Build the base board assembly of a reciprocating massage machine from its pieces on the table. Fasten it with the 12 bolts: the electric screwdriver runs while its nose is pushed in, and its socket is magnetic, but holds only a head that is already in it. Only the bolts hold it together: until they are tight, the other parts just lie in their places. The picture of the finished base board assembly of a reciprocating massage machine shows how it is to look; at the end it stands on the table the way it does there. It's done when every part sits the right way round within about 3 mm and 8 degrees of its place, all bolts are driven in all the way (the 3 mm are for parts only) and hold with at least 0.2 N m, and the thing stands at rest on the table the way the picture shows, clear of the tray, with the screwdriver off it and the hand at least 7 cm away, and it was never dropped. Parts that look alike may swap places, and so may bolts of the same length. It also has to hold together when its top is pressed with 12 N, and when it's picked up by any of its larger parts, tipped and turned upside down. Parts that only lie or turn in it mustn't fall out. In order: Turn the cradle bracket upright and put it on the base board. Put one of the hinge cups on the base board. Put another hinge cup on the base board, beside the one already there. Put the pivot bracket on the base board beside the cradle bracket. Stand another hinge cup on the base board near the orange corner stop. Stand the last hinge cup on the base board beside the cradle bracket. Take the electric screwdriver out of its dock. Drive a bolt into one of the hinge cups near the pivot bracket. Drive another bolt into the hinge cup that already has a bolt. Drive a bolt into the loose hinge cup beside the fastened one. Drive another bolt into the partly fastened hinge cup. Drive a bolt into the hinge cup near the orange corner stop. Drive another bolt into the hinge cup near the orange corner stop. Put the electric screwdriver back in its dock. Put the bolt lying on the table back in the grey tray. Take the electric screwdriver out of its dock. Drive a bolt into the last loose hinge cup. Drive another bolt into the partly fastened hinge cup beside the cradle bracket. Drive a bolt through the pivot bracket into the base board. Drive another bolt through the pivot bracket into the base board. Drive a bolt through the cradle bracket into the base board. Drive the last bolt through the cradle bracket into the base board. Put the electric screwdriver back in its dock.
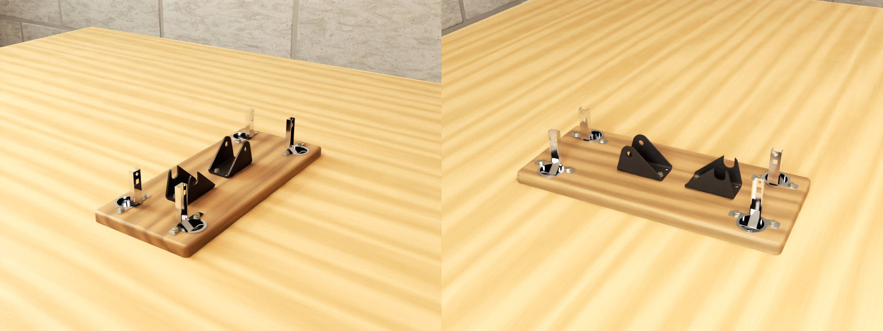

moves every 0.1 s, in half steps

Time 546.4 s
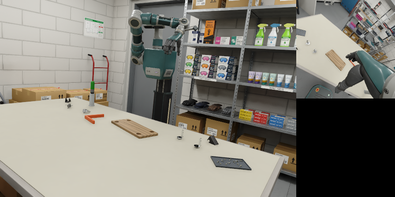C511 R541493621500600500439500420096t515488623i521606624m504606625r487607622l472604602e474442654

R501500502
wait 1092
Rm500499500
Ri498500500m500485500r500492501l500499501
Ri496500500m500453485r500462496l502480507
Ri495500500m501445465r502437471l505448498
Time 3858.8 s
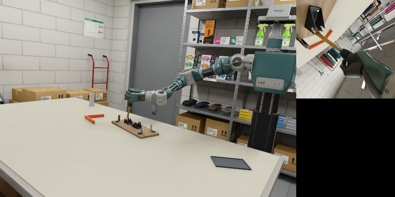C511 R472562594433488573426518435000t535565602i520539566m506538566r490535560l477534557e571531634

hold
Rm499508493
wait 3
Rm500508494
Rr499509496
Rl500507494
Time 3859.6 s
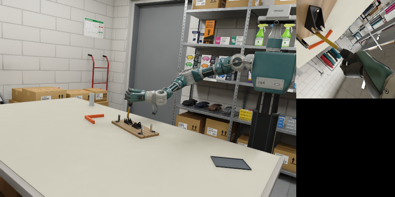C511 R472562594433488573426518435000t535565602i520539566m505538566r490535560l477534557e571531634

hold
hold
hold
hold
Rl500506493
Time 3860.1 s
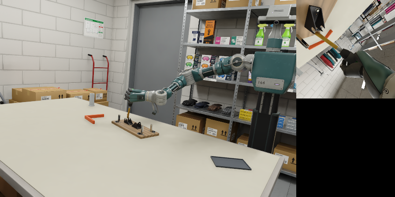C511 R472562594433488573426518435000t535565602i520539566m505538566r490535560l477534557e571531634

hold
hold
Ri500508491
Rr500509496
Rl501506492
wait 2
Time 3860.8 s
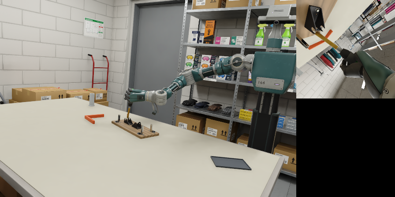C511 R472562594433488573426518435000t535565602i520539566m505538566r491535560l477534557e571531634

hold
hold
Rr498509496
Ri501507490
Rm500507493
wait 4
Rr499509497
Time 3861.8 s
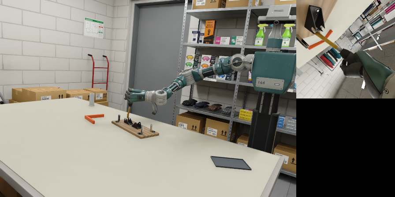C511 R472562594433488573426518435000t535565602i520539566m505538566r491535560l477534557e571531634

hold
hold
hold
hold
Rm500508494
hold
Rl501506493
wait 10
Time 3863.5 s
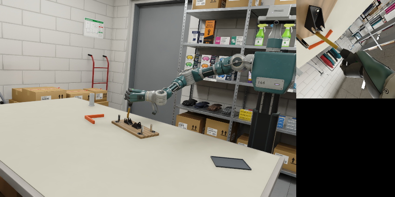C511 R472562594433488573426518435000t535565602i520539566m506538566r491535560l478534557e571531634

hold
Rl500506494
hold
Rr498508496
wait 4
Rr499509496l501506493
hold
hold
hold
Rr499509496
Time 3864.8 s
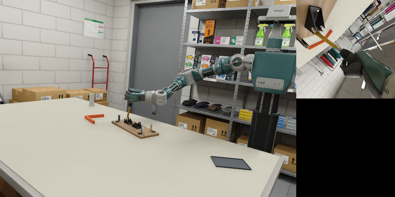C511 R472562594433488573426518435000t535565602i520539566m506538566r490535560l477534557e571531634

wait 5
Rr500509496
R503502501
R504508500
R506514499498500501500
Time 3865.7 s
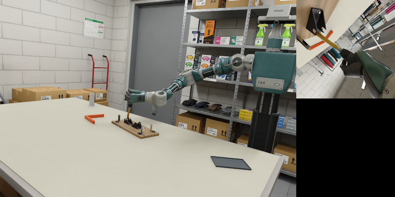C511 R472563594433488573426517435000t535565602i520539566m506538566r491535560l477534557e571531634

R506516499
R504514498r498509496l500506492
R502508499
R503504501
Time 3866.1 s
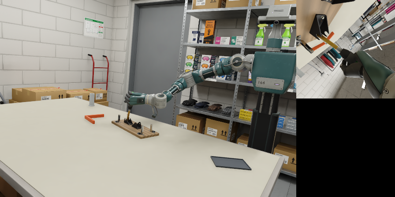C511 R472567594433488573426517435000t535565602i520539566m506538566r490535560l477534557e572534633

R504502500l500506493
hold
R506500498
R504500498
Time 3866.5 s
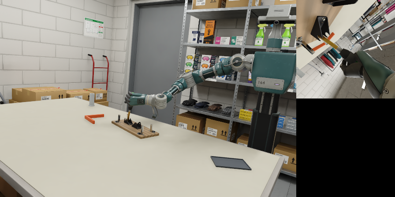C511 R473567594433488573426517435000t535565602i520539566m506538566r490535560l477534557e572535632

R503498501497500499500i500508491
R502496504
R502496504495500498500
R501498506495500498500l501506493
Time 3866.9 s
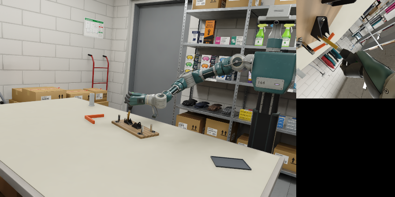C511 R472568594433491573426516434000t535565602i520539566m506538566r490535560l477534557e572534633

R501498506495500498500
R501498506495500498500
R501496506495500498500
R501496506495500498500
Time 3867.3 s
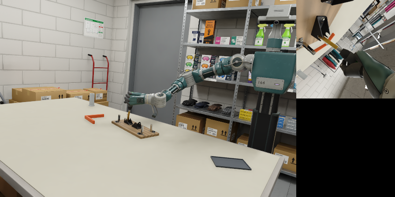C511 R472568596432494573427515434000t535565602i520539566m506538566r490535560l477534557e572533634

R501496506495500498500
R501498506495500498500
R502498506495500498500
R502498506495502498500i501507490
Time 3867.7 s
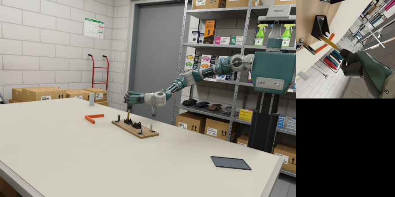C511 R471568597432497574427514433000t535565602i520539566m506538566r490535560l477534557e572532635

R501498506495500498500
R501498506495500498500
R501496506495500498500
R501496506495500498500
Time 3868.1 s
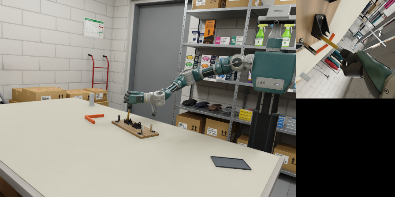C511 R471568598432500574427513433000t535565602i520539566m506538566r490535560l477534557e572531635

R501498506495500498500
R501500506
R500498504495500498500
R500498504495500498500
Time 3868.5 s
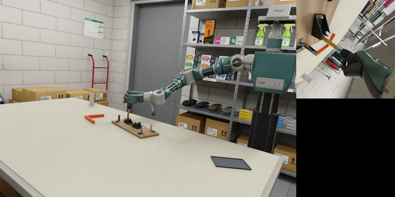C511 R470569599432504574427512433000t535565602i520539566m506538566r490535560l477534557e572530636

R502498506495500498500
R502498506495500498500
R501496506495500498500l501507493
R501498506495500498500
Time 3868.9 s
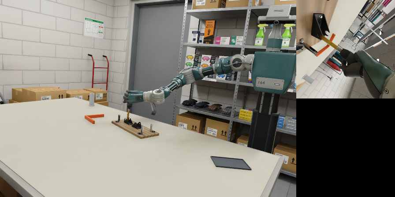C511 R470569601433507574427510432000t535565602i520539566m506538566r490535560l478534557e572528637

R501498506
R501498506495500498500
R501498506
R502498506495500498500r499509497
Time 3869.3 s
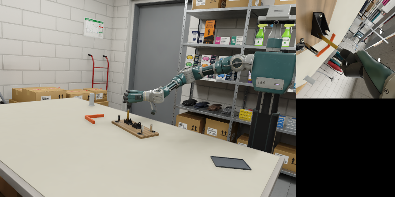C511 R469570602433510573427510432000t535565602i520539566m506538566r490535560l478534557e572527638

R502500506
R502498504497500499500
Rl500506494
Rm499508494
hold
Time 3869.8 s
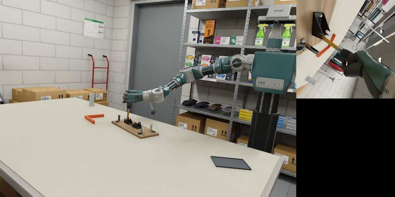C511 R469570602433511573427509432000t535565602i520539566m505538566r490535560l477534557e572527638

hold
hold
hold
hold
Rr499509496l500506493
hold
Rm500507493
hold
hold
hold
Rm500508494l501506492
Rr499508496
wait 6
Rm500508493
hold
hold
hold
Rl501506493
hold
Rm500508494
hold
R504496498
hold
R502498499
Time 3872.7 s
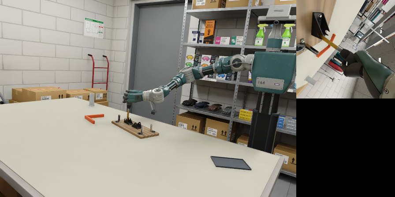C511 R469570602433511573427509432000t535565602i520539566m506538566r491535560l478534557e572527638

Rl500506494
hold
R503500501
R504502500
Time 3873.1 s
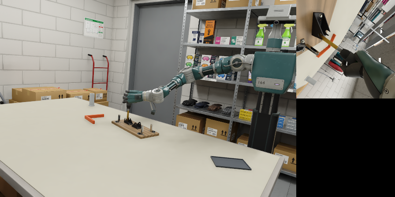C511 R469570602433511573427509432000t535565602i520539566m506538566r491535560l477534557e572527638

R504504498500500500500r499509497
R504504498
R504506498501500502500
R503508501
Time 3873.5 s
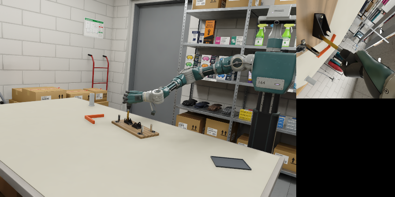C511 R469571602433510573427509432000t535565602i520539566m506538566r491535560l477534557e572528637

Rl501506493
R503506501
R504506498503500501500
R504506498
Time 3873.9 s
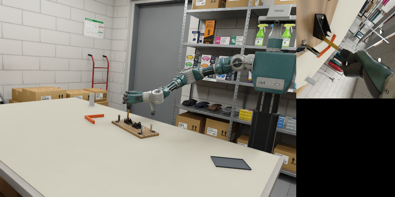C511 R469571602432510573428509432000t535565602i520539566m506538566r491535560l477534557e572529637

R503506501
hold
R504506500i500508491
R504506500
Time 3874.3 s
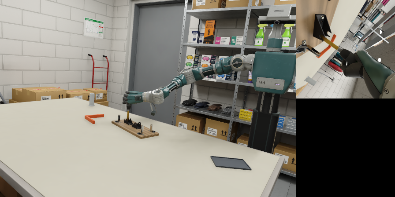C511 R469571602432511573428509432000t535565602i520539566m506538566r491535560l477534557e572529637

Rr498508496
hold
Rl500506492
R504508500
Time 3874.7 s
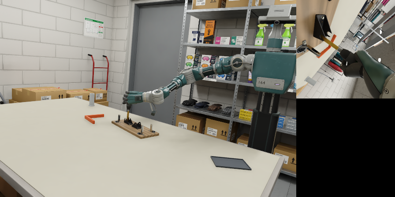C511 R469572602432510573428509431000t535565602i520539566m506538566r490535560l477534557e572529637

hold
hold
Rr500509496
R503508501
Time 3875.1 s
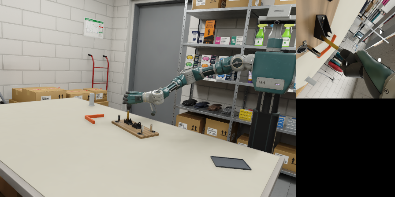C511 R469572602432511573428509432000t535565602i520539566m506538566r490535560l477534557e572529637

Ri501507490
Rl501506492
hold
hold
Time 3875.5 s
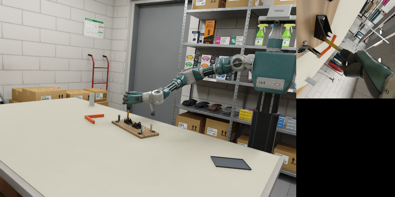C511 R469572602432511573428509431000t535565602i520539566m506538566r491535560l477534557e572529637

hold
R504508500
hold
hold
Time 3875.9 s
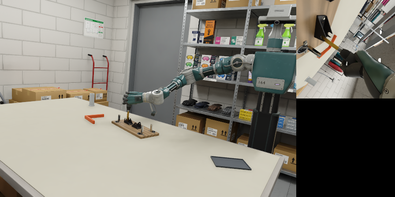C511 R469572602432511573428509431000t535565602i520539566m506538566r491535560l477534557e572529637

Ri501508491
Rl501506493
hold
hold
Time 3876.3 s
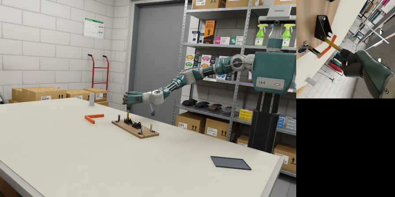C511 R469572602432511572428509431000t535565602i520539566m506538566r491535561l477534557e572529637

hold
Rr498509496
hold
hold
Rm499507493
hold
hold
hold
Rr499509496
hold
Rm500508493
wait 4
Rr500509496
Rm501508494
Rl500506493
Ri500507490
hold
hold
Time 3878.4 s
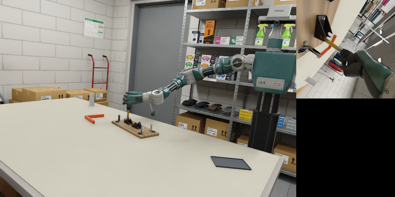C511 R469572602432511573428509431000t535565602i520539566m506538566r491535560l477534557e572529637

Rr498509496
Rm499508493
Ri501507490
hold
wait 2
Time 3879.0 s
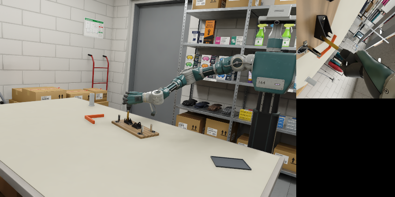C511 R469572602432511573428509431000t535565602i520539566m505538566r490535560l477534557e572529637

hold
hold
Rr499509497
hold
Rm500508494
Rl501507493
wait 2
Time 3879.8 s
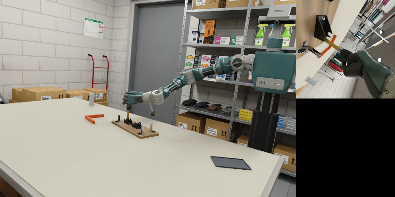C511 R469572602432511573428509432000t535565602i520539566m505538566r490535560l477534557e572529637

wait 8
Rl500506493
Ri501508491
Rm501508493r500509496
hold
hold
hold
hold
Rm499508494
Ri500508491r498509496
hold
hold
hold
hold
hold
Rl501506493
hold
hold
hold
hold
Ri501507490m500507493
hold
hold
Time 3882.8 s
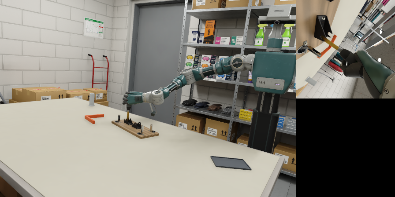C511 R469572602432511573428509432000t535565602i520539566m505538566r490535560l477534557e572529637

hold
hold
hold
hold
hold
hold
hold
hold
Ri501508491
hold
hold
hold
hold
Rm501508494
Rr500509496
hold
Rm500508494
hold
hold
Rr498509496
Rm499508494
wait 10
Rm500507493
Rl500506493
R504504500
R504502500
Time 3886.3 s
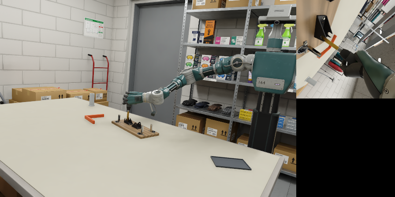C511 R469572602432511573428509432000t535565602i520539566m505538566r490535560l477534557e572529637

R504498498
R508494492506502504500
R512492482516502506500
R514492472524500510500
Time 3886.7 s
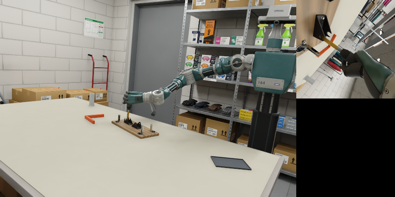C511 R469571600433506574427511433000t535565602i520539566m505538566r490535560l477534557e572530636

R518492466530500513500
R521494463530500515500i500508490r499509497l501506493
R521496463530500515500
R518492466529500512500
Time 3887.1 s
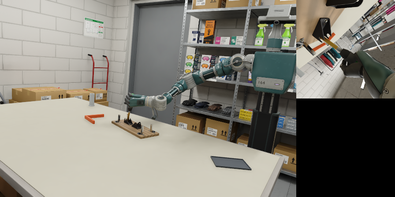C511 R473568593433483572426518436000t535565602i520539566m505538566r490535560l477534557e572538631

R514486472521500508500
R510474483511500506500
R508456494
R504446500m500508494
